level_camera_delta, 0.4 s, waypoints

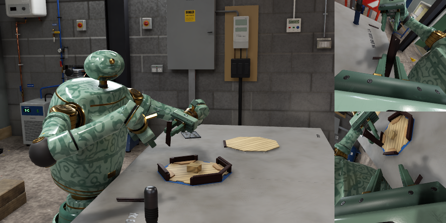R -74 377 1409, 23 61 76, 53 57 -62, 44. L 3 387 1562, -62 27 -73, -78 -31 54, 21. Base. Camera 1373, 0 19 98, 100 2 0

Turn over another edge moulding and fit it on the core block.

R454538433443505525500 L506542503498537445496
